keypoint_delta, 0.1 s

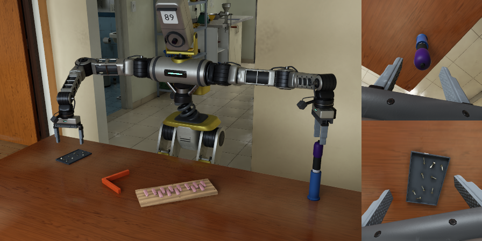R -542 729 1836, 0 100 0, -98 0 21, 110. L 501 576 1432, -1 100 0, 3 0 100, 66. Base. Camera 829, -1 33 94, 100 2 0

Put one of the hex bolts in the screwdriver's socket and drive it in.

R500500500504500499496500501 L501531501499500500499500500 B500500500
